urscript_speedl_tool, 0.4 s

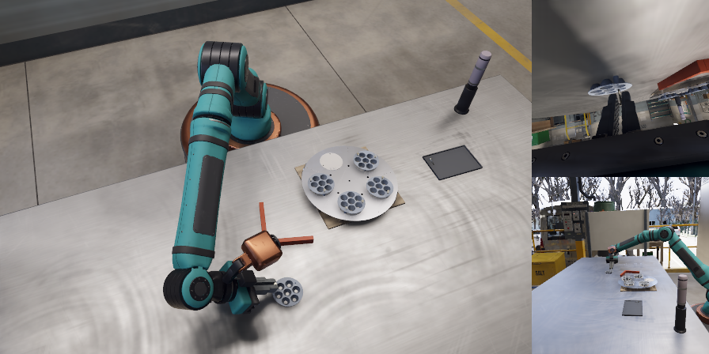R 11 1005 476, 77 57 30, -35 -2 94, 6. Base. Camera 1046, 0 78 63, 100 0 0

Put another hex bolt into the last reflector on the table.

speedl(in_tool([0.005, 0.001, 0.003, 0.00, 0.00, 0.00]), a=5)
rq_move(255)
set_base([0.000, 0.000, 0.000])
